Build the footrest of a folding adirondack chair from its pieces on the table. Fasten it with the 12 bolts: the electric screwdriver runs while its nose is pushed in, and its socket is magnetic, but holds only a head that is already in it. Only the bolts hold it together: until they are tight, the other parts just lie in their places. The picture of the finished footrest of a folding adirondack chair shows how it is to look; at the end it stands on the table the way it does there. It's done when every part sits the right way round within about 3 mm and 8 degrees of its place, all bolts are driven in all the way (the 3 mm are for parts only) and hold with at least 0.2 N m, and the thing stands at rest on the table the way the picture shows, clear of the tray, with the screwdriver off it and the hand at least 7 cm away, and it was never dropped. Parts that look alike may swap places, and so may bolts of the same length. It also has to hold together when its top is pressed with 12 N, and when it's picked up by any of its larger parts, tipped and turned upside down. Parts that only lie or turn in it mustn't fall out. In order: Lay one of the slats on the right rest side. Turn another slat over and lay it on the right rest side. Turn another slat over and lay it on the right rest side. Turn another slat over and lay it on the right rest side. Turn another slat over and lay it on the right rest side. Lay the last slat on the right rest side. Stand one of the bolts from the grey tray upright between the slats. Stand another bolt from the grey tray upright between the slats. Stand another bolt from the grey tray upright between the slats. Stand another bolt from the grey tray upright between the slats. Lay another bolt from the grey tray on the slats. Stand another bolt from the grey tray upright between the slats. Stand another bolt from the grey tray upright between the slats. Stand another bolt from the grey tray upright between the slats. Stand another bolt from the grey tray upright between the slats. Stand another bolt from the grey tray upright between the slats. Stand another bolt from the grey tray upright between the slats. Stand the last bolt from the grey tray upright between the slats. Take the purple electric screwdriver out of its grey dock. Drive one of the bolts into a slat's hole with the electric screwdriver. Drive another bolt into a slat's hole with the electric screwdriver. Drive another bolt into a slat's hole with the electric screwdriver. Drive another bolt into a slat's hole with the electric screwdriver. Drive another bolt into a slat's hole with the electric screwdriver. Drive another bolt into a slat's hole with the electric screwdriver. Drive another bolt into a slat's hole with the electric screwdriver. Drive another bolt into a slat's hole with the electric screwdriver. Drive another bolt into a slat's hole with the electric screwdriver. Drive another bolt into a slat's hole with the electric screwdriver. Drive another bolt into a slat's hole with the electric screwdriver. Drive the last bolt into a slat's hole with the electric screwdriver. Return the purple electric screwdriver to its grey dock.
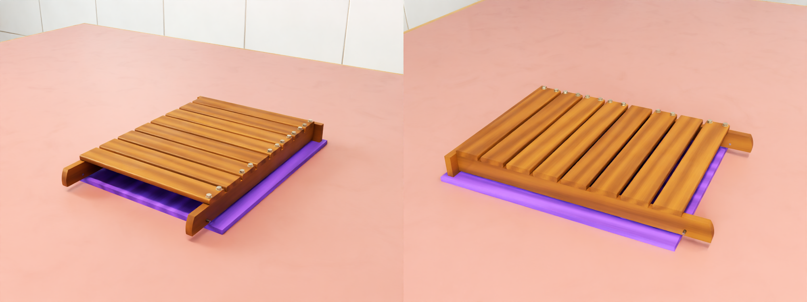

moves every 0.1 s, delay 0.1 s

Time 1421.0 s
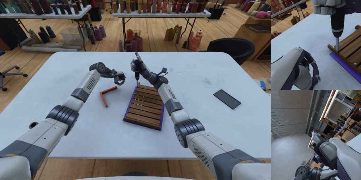C549 R489604384405475480486476596000t566596577i521539580m505538577r489536573l471545571e554618291 L476650390530594483450500413000t518459606i520448607m507455562r490457556l478458551e427607299 E500549

hold
hold
hold
hold
hold
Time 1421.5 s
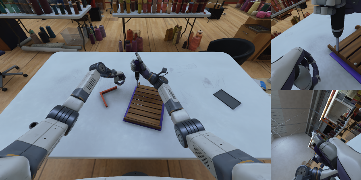C549 R489604384405475480486476596000t566596577i521539580m505538577r489536573l471545571e554618291 L476650390530594483450500413000t518459606i520448607m507455562r490457556l478458551e427607299 E500549

hold
hold
hold
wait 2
R505502503498500504500 L502501497500498500500
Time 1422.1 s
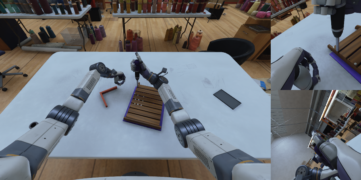C549 R489604384405475480486476596000t566596577i521539580m505538577r489536573l471545571e554618291 L476650390530594483450500413000t518459606i520448607m507455562r490457556l478458551e427607299 E500549

R513498508496500507500 L506500491500494500500
R521496513493500511500 L511501480500489500500
R527497516491500515500 L517501470500484500500
R530500518491500517500 L521502461500480500500
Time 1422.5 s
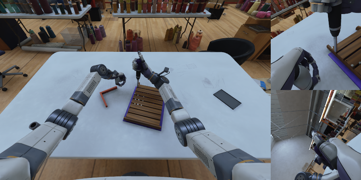C549 R494602387408464482489481597000t566596577i521539580m505538577r489536573l471545571e553616293 L479650385531594486459500409000t518459606i520448607m507455562r490457556l478458551e424614291 E500549

R532503518490500518500 L524500456500478500500
R529504516491501516500 L524500455499477500500
R523505512493501513500 L524500456499476500500
R514503508496500508500 L523500458499477499500e516522467
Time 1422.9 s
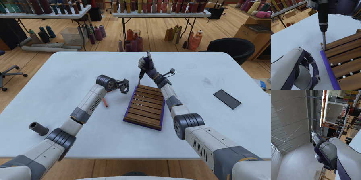C549 R505601393417445488492490599000t566597577i521539580m505538577r489536573l471545571e552612296 L487650370534594495484500401000t518459606i520448607m507455562r490457556l478458551e424624279 E500549

R507499503498500504500 L522499462500479500500e509514477
R498493499501500499500e505504497 L519499468500483500500e502506488
R489488494504500494500 L515499475500487500500e499502495
R491487490505500492500 L510500481499490500500e498500499
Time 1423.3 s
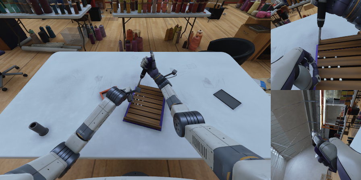C550 R508600394421440489493492599000t566596578i521539580m505538577r489536573l471545571e553612296 L496650354534594505515500401000t518459606i520448607m507455562r490457556l478458551e428630268 E500549

R502493488504500493500 L507501487499493500500
R515497486503500494500 L505501492e499500501
R523499483504500493500 L504501495500499500500
R527499480504500492500 L501500498500499500500
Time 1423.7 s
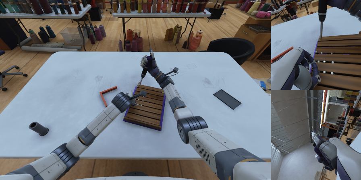C549 R509598389416448486492488599000t566596578i521539580m505538577r489536573l471545571e560618290 L498650349534594508524499403000t518459606i520448607m507455562r490457556l478458551e427630268 E500549

R527498480505500492500m500501493
R526498480505500493500
R526498480505500493500
R526499479504500492500 L500501500
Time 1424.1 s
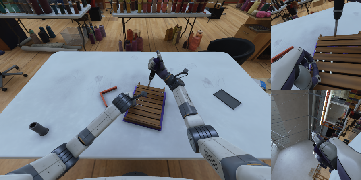C549 R518598382411457484491483598000t566596578i521539580m505538577r489536573l471545571e568621285 L498650349534594508524499403000t518459606i520448607m507455562r490457556l478458551e428630268 E500549

R525498479504500492500
R523498481504499493500e526501486
R520498484504499494500
R515499488503500495500 L500500500
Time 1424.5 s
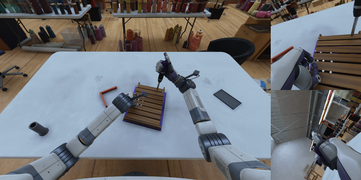C549 R529598374407468482488479597000t566596578i521539580m505538577r489536573l471545571e580623277 L498650349534594508524499403000t518459606i520448607m507455562r490457556l478458551e428630268 E500549

R510499491502500496500
R506499494
R504499496501499498500
R502499498501500499500
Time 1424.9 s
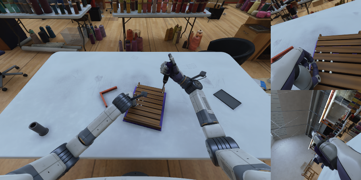C549 R533598370406472481487477596000t566596578i521539580m505538577r489536573l471545571e583623275 L498650349534594508524499403000t518459606i520448607m507455562r490457556l478458551e428630268 E500549

hold
hold
hold
hold
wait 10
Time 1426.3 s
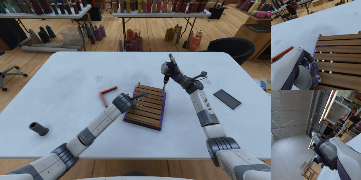C549 R533598370406473481487476596000t566596578i521539580m505538577r489536573l471545571e583623274 L499650349534594508524499403000t518459606i520448607m507455562r490457556l478458551e428630268 E500549

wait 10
R500501500
R500505499
R500508499
R500509499
R500507499
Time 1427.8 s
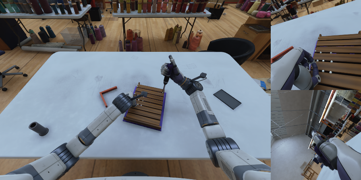C549 R533601370406473481487476596000t566596578i521539580m505538577r489536573l471545571e583624274 L499650349534594508524499403000t518459606i520448607m507455562r490457556l478458551e428630268 E500549

R500506499
R500505499
R500505500
R500506501
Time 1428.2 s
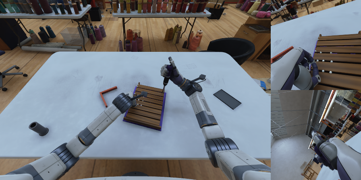C549 R533602370406473481487476596000t566596578i521539580m505538577r489536573l471545571e582624275 L499650349534594508524499403000t518459606i520448607m507455562r490457556l478458551e428630268 E500549

R500506501
R500506501
hold
hold
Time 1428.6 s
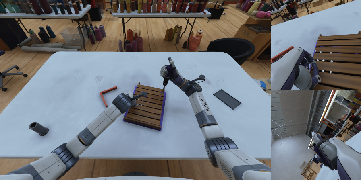C549 R533603370405474481487476596000t566596578i521539580m505538577r489536573l471545571e582624275 L499650349534594508524499403000t518459606i520448607m507455562r490457556l478458551e428631268 E500549

R501501500
R501497500
R501493501
R500490501
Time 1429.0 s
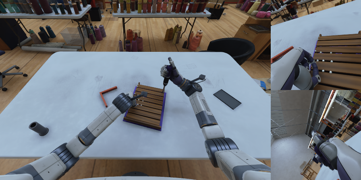C549 R533602370406473481487477596000t566596578i521539580m505538577r489536573l471545571e582624274 L499650349534594508524499403000t518459606i520448607m507455562r490457556l478458551e428630268 E500549

R498485500e505497501
R493485500
R484490500
R476496500
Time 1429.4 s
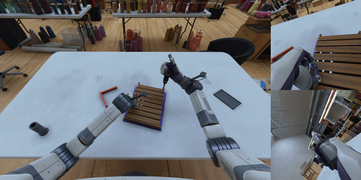C549 R532598370406473481487476596000t566596578i521539580m505538577r489536573l471545571e583623275 L498650349534594508524499403000t518459606i520448607m507455562r490457556l478458551e428630268 E500549

R472500500
R472500501
R472500501
R473499502
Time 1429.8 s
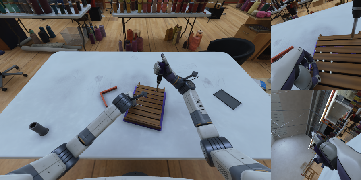C549 R520598370406473481487476596000t566596578i521539580m505538577r489536573l471545571e577625276 L499650349534594508524499403000t518459606i520448607m507455562r490457556l478458551e428630268 E500549

R472499501e489501504
R472499501
R472499500
R472499500
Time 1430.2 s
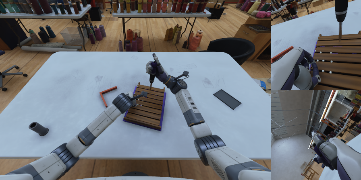C549 R509598371406473481487476596000t566596578i521539580m505538577r489536573l471545571e572626277 L499650349534594508524499403000t518459606i520448607m507455562r490457556l478458551e428630268 E500549

R472500500
R472500501
R473500501
R473499501
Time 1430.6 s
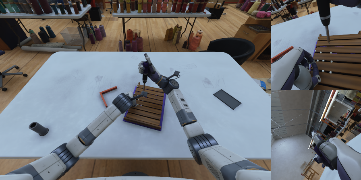C549 R499598371406473481487476596000t566596578i521539580m505538577r489536573l471545571e567626278 L499650349534594508524499403000t518459606i520448607m507455562r490457556l478458551e428630268 E500549

R474499500
R476499500e489498505
R482500501
R488500501
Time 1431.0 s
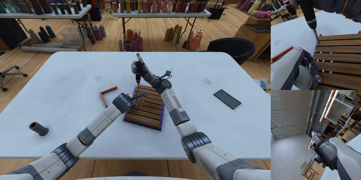C549 R489598371406473481487476596000t566596578i521539580m505538577r489536573l471545571e560626280 L499650349534594508524499403000t518459606i520448607m507455562r490457556l478458551e428630268 E500549

R493499500
R496499500
hold
hold
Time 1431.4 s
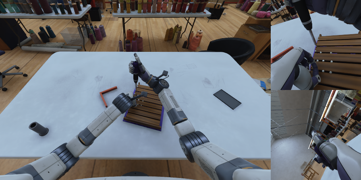C549 R486598372406473481487476596000t566596578i521539580m505538577r489536573l471545571e559626280 L499651349534594508524499403000t518459606i520448607m507455562r490457556l478458551e428630268 E500549

hold
hold
hold
hold
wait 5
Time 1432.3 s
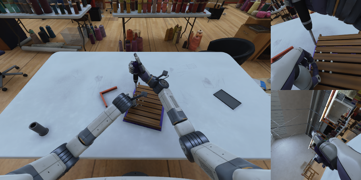C549 R487598372406473481487476596000t566596578i521539580m505538577r489536573l471545571e559625280 L499651349534594508524499403000t518459606i520448607m507455562r490457556l478458551e428630268 E500549

hold
hold
hold
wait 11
R499502500
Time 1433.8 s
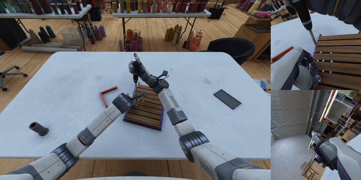C549 R487598372406473481487476596000t566596578i521539580m505538577r489536573l471545571e559625280 L499651349534594508524499403000t518459606i520448607m507455562r490457556l478458551e428630268 E500549

R499504500
R499504500
R500502499
R500502499
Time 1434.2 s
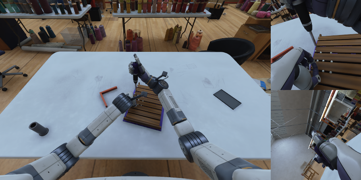C549 R486599372406473481487477596000t566596578i521539580m505538577r489536573l471545571e558626280 L499651349534594508524499403000t518459606i520448607m507455562r490457556l478458551e428630268 E500549

R500502499
R500502500
R499502500
R499502499
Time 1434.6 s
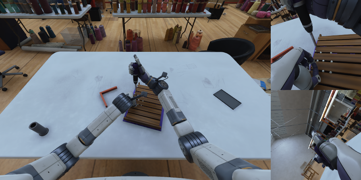C549 R486600372406473481487477596000t566596578i521539580m505538577r489536573l471545571e558626280 L499651349534594508524499403000t518459606i520448607m507455562r490457556l478458551e428630268 E500549

R500502499
R500503499
R501503499
R500503499
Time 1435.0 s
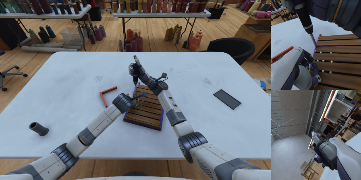C549 R486601371406473481487476596000t566596578i521539580m505538577r489536573l471545571e557626279 L499651349534594508524499403000t518459606i520448607m507455562r490457556l478458551e428630268 E500549

R500499500
hold
hold
hold
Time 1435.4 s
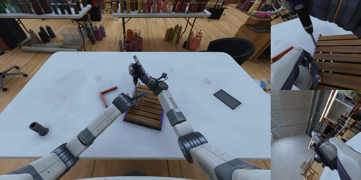C549 R486601371406473481487476596000t566596578i521539580m505538577r489536573l471545571e558626279 L499651349534594508524499403000t518459606i520448607m507455562r490457556l478458551e428630268 E500549

hold
hold
hold
hold
hold
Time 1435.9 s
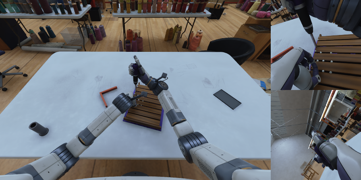C549 R486601371406473481487476596000t566596578i521539580m505538577r489536573l471545571e557626279 L499651349534594508524499403000t518459606i520448607m507455562r490457556l478458551e428630268 E500549

hold
R500500499
R499501499
R499503499
R499504498
R499505498
R499505499
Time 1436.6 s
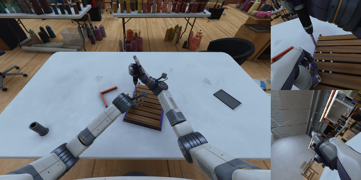C549 R486602371406473481487476596000t566596578i521539580m505538577r489536573l471545571e557626280 L499650349534594508524499403000t518459606i520448607m507455562r490457556l478458551e428631268 E500549

R499505500
R499505500i500499495
hold
hold
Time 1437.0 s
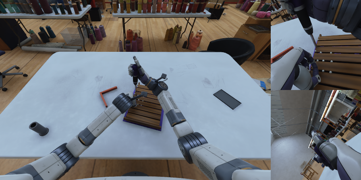C549 R486602371405474480487475596000t566596578i521539579m505538577r489536573l471545571e557626279 L499650349534594508524499403000t518459606i520448607m507455562r490457556l478458551e428631268 E500549

R500505501
hold
hold
hold
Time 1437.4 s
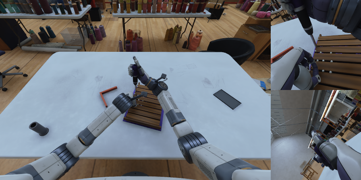C549 R486602371405474480487475596000t566596578i521538579m505538577r489536573l471545571e557626280 L499650349534594508524499403000t518459606i520448607m507455562r490457556l478458551e428631268 E500549

R500505501
hold
hold
hold
